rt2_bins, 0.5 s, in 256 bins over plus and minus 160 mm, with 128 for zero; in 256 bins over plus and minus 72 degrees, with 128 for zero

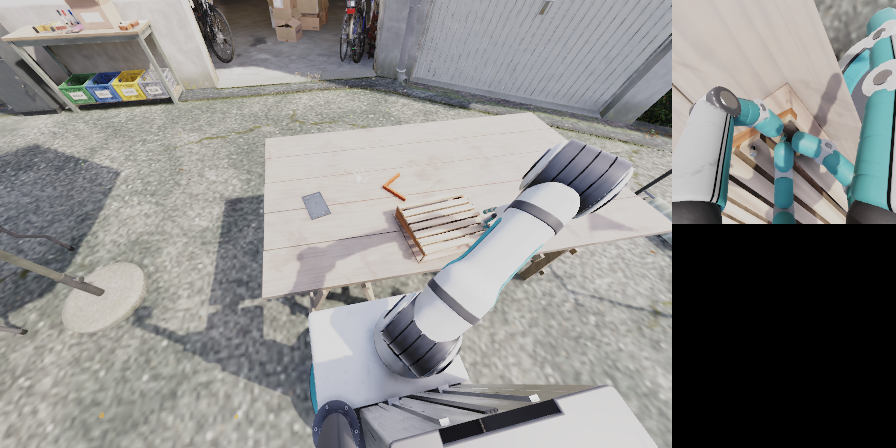R 370 -526 836, 0 0 -100, -8 100 0, 14, tips 0 -15 131, 98 -32 141, 10 11 131, -9 12 132, -97 -31 141. Base. Head -11 55. Camera 13 170 1573, 57 -11 -82, -18 -98 0

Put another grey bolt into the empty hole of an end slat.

0 147 125 161 128 128 128 237 128 129 128 134 126 124 127 128 128 129 126 127 122 126 124 128 128 128 128 128
